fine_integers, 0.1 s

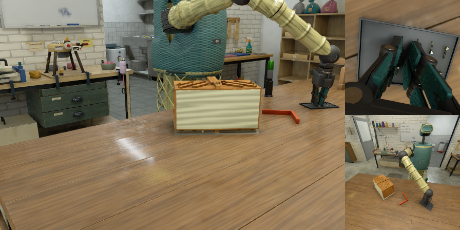R 768 146 26, -18 11 -98, 53 85 0, 14. Base. Camera 1552 -1230 387, -79 54 -29, 56 83 -1
76773,14551,2551,-8114,-28215,-834,1374,0,0,0

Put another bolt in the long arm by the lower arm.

76789,14535,2319,-8139,-28191,-840,1043,-1,1,0
